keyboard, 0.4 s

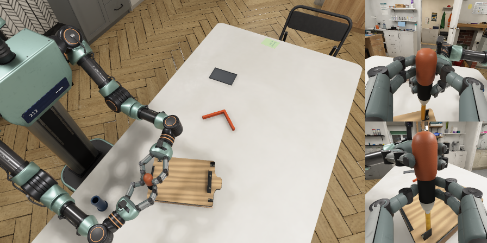R -171 885 306, 66 0 75, 75 -1 -66, 22, tips 0 -19 144, 12 20 146, -12 20 146. L -165 837 315, -36 4 -93, -93 0 36, 27, tips 0 22 145, 12 -22 146, -12 -22 146. Base. Camera 1088, -4 83 56, 100 5 0

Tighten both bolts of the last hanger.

R> r2 x15 L> r3 s1 x15 thumb 0 -1 -1
